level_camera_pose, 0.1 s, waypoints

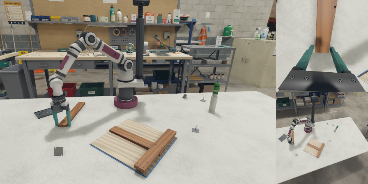R -407 504 791, 0 100 0, 100 0 -4, 59. Camera 1278, 1 36 93, 100 -2 0
R398626448500600500600500496059

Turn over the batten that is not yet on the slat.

R398626448501600500600499495056
